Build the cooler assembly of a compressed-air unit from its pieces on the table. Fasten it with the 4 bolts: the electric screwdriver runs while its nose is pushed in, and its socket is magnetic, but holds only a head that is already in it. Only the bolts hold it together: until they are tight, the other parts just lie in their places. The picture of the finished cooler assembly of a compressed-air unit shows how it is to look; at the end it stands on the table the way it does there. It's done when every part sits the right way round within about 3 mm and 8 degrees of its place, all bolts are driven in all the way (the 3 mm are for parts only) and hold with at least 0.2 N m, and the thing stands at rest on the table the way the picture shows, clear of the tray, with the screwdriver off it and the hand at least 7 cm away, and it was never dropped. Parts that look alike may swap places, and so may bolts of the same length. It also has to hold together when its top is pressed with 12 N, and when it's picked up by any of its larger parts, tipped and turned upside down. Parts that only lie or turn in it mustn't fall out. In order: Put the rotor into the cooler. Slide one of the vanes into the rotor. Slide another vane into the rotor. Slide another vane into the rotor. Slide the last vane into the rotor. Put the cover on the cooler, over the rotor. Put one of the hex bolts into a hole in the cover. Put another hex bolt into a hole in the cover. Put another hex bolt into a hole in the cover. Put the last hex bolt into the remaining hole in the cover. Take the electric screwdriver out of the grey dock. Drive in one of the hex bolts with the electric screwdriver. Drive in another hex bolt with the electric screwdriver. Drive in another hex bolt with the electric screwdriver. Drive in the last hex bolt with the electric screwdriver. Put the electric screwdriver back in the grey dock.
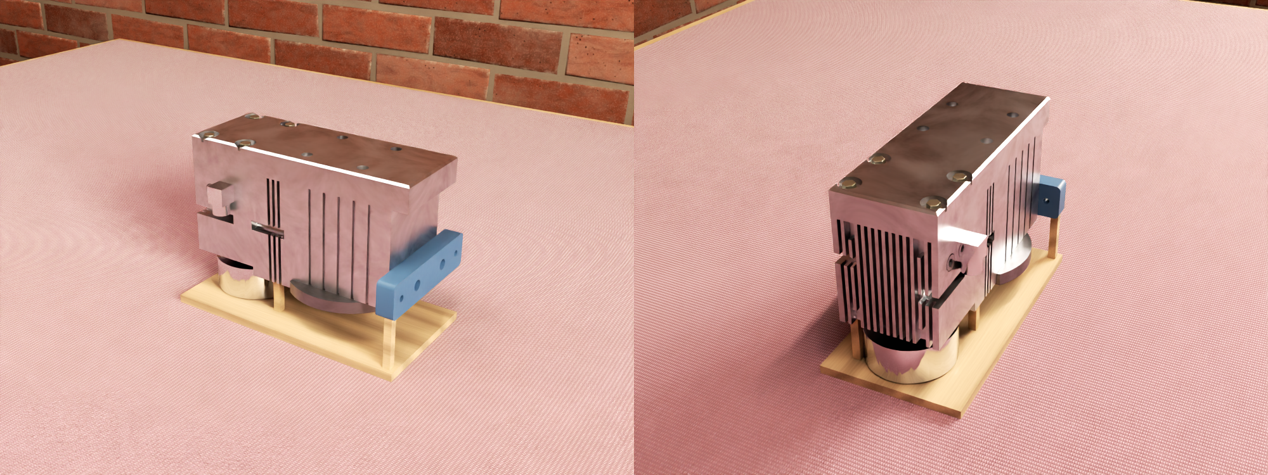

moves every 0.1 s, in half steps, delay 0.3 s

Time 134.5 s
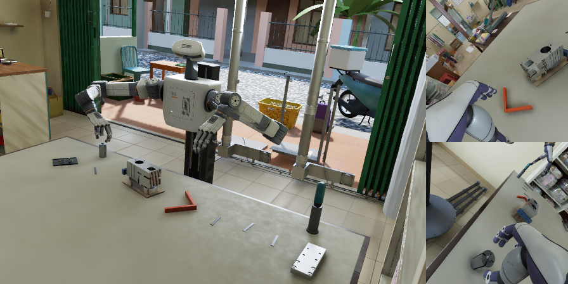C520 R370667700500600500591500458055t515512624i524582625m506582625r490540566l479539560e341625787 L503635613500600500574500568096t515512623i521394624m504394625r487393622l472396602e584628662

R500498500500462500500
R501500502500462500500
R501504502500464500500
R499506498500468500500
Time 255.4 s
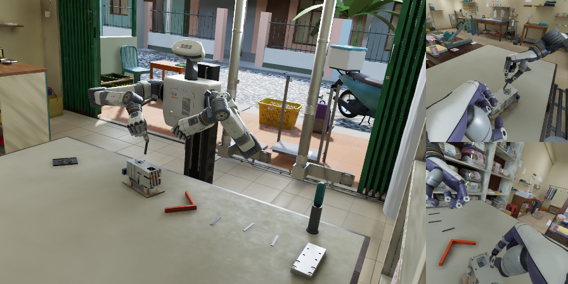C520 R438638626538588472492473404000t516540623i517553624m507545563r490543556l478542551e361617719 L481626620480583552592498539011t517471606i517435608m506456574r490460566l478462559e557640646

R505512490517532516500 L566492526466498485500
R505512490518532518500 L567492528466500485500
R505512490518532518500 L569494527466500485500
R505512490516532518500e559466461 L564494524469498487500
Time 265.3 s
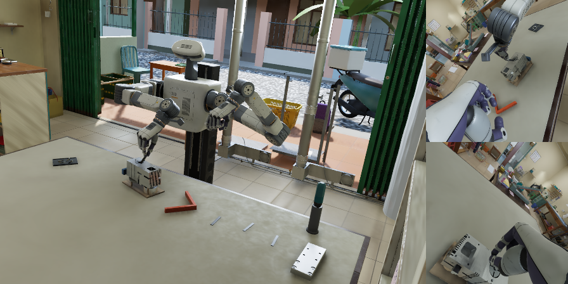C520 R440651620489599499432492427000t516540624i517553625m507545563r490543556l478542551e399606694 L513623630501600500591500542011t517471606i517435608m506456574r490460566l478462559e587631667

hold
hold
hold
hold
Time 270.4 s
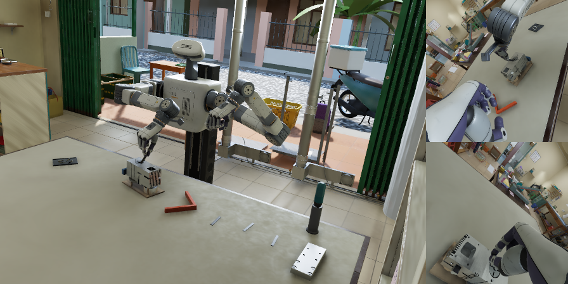C520 R440651620489599499432492427000t516540624i517553625m507545563r490543556l478542551e399605694 L513623630501600500591500542011t517471606i517435608m506456574r490460566l478462559e587631667

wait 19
R498500501499502496500t501510496
R494496500498506492500
R490494501496508487500
R489494504490506482500
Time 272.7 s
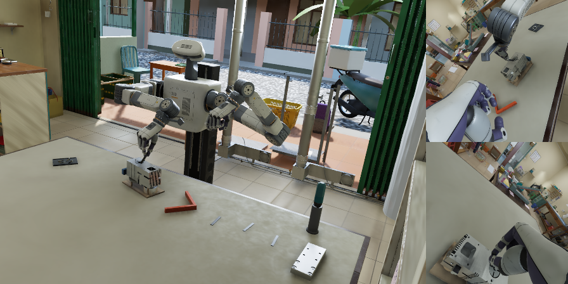C520 R440651620489599499432492427000t516540624i517553624m507545563r490543556l478542551e399606694 L513623630501600500591500542011t517471606i517435608m506456574r490460566l478462559e587631667

R487496506485504479500e455506518
R486496510483502480500 L498500501
R486496510484500482500
R486494510484500482500
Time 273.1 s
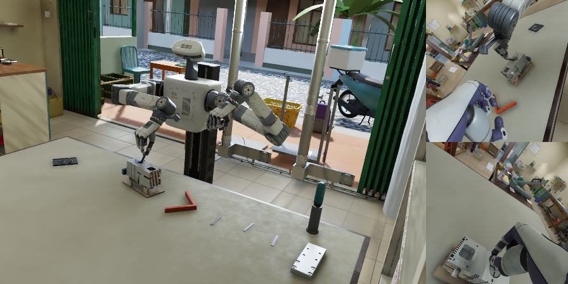C520 R438650621499600494429495430000t516540624i517553624m507545563r490543556l478542551e395607696 L513623630500600500591500542011t517471606i517435608m506456574r490460566l478462559e587631667

R489498512484500482500
R489500512484500482500
R488502510485500484500
R488504508486500483500
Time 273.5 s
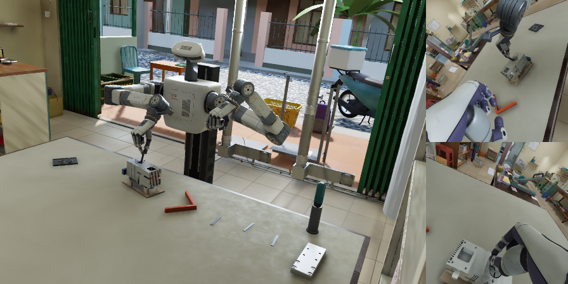C520 R436650622512598483428497431000t516540624i517553624m507545563r490543556l478542551e385609700 L513623630500600500591500542011t517471606i517435608m506456574r490460566l478462559e588630667

R490506507486500483500
R490508507487500485500
R490512509490500488500
R492516509493500490500
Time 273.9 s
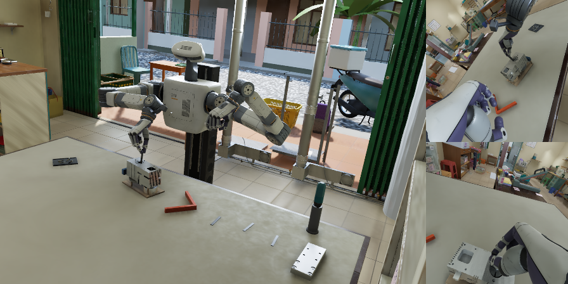C520 R434650624524593472427498431000t516540624i517553624m507545563r490543556l478542551e376614705 L513623630500600500591500542011t517471606i517435608m506456574r490460566l478462559e588630667

R501500498502500501500
Rt500509497
hold
hold
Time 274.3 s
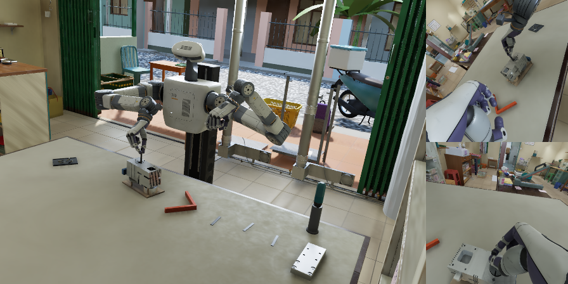C520 R433651625530589466427499432000t517541624i517553624m507545563r490543556l478542551e371618709 L513623630501600500591500542011t517471606i517435608m506456574r490460566l478462559e588630667

hold
hold
hold
hold
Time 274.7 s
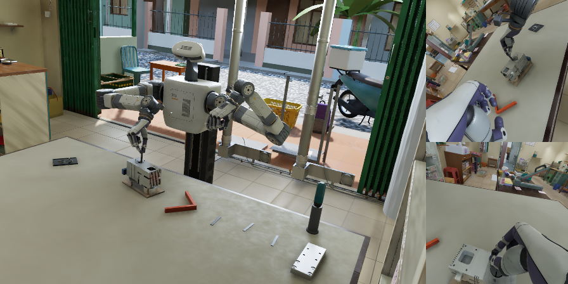C520 R434650624529590468427499431000t516541624i517553624m507545563r490543556l478542551e372617708 L513623630501600500591500542011t517471606i517435608m506456574r490460566l478462559e588630667

hold
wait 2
R499496498
R499492498
R500490500
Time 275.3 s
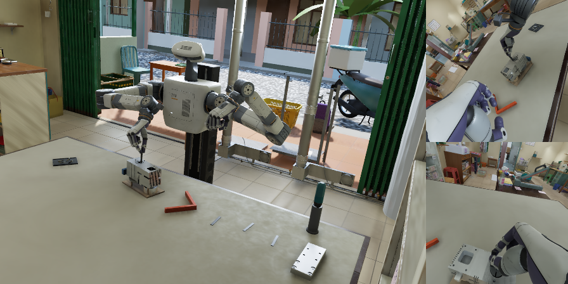C520 R433650624529590468427499431000t516541624i517553624m507545563r490543556l478542551e372617708 L513623630501600500591500542011t517471606i517435608m506456574r490460566l478462559e588630667

R500490500
R500492500
R500494500
hold
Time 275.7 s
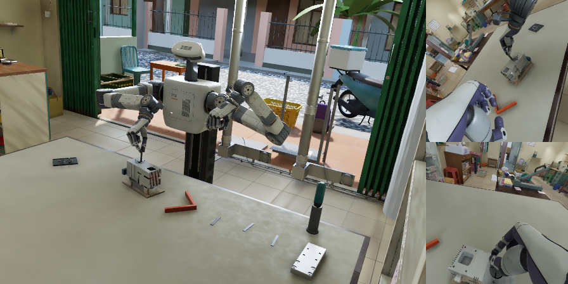C520 R433649624529590468427499431000t516541624i517553624m507545563r490543556l478542551e372616708 L513623630501600500591500542011t517471606i517435608m506456574r490460566l478462559e588630667

hold
hold
hold
hold
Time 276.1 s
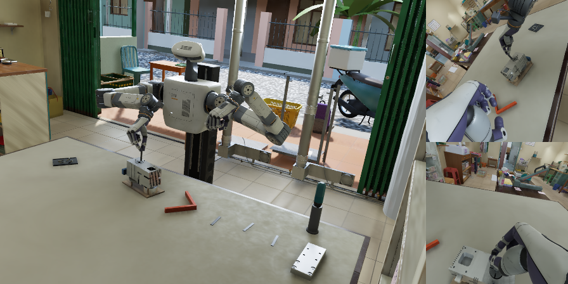C520 R433647624529590468427499431000t516541624i517553624m507545563r490543556l478542551e372616708 L513623630501600500591500542011t517471606i517435608m506456574r490460566l478462559e588630667

Rt500509497
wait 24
Rt500508497
hold
Ri502491496
hold
hold
Rt500509497i501491497
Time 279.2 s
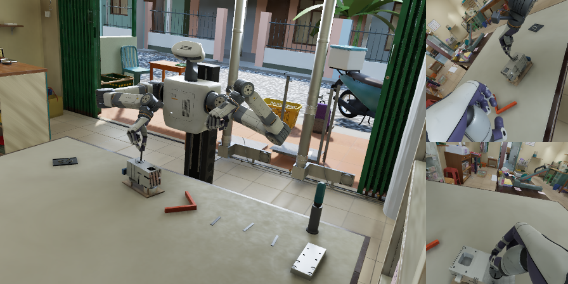C520 R433647624529590468427499431000t516541624i517553624m507545563r490543556l478542551e372616708 L513623630501600500591500542011t517471606i517435608m506456574r490460566l478462559e588630667

hold
hold
hold
hold
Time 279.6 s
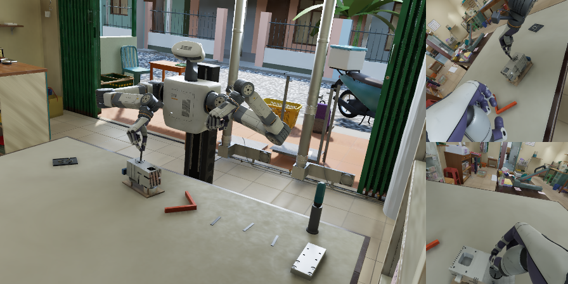C520 R433647624529590468427499431000t516540624i517552624m507545563r490543556l478542551e372616708 L513623630501600500591500542011t517471606i517435608m506456574r490460566l478462559e588630667

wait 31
R502502499504500505500
R507504496510500512500
R512504492514500519500
R515504489519500521500
R517506488522500525500
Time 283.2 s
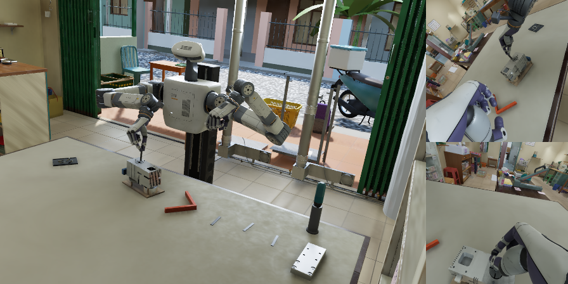C520 R433648624527591469427498431000t516540624i517552624m507545563r490543556l478542551e374615706 L513623630501600500591500542011t517471606i517435608m506456574r490460566l478462559e588630667

R517506486522500525500
R515508487520500525500e562472470
R515508487520500525500
R515506489520500525500
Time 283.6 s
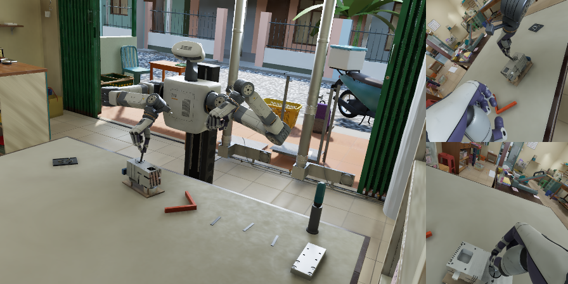C520 R436649623512598482428496431000t516540624i517552624m507545563r490543556l478542551e385610700 L513623630501600500591500542011t517471606i517435608m506456574r490460566l478462559e588630667

R514504491519502521500
R510504493513502515500
R505502496504500507500
hold
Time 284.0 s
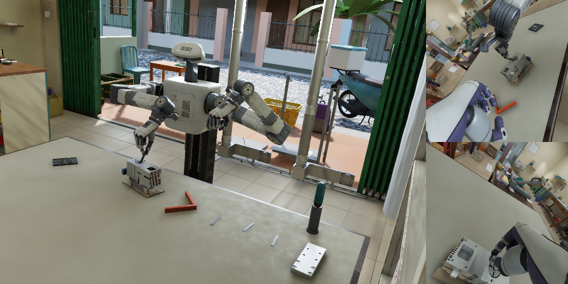C520 R438650621497600495428494430000t516540624i517552624m507545563r490543556l478542551e395606696 L513623630501600500591500542011t517471606i517435608m506456574r490460566l478462559e588629667

hold
R500500500500500500500
hold
R500500500
